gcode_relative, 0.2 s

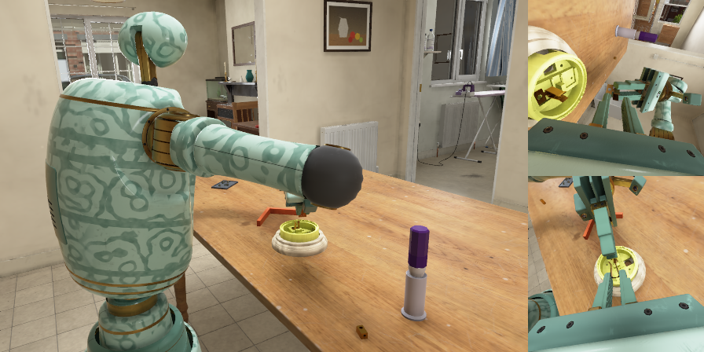R 434 -159 128, 30 64 -71, 91 -42 1, 13. L 454 -111 137, -41 -87 -27, -12 -24 96, 21. Base. Camera -133 -947 486, 48 84 -26, 86 -50 -4

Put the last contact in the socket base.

T1 G91 G1 X0.0 Y0.0 Z0.0 A0.0 B0.0 C0.0 S9.2
T2 G91 G1 X-4.6 Y-11.4 Z-3.1
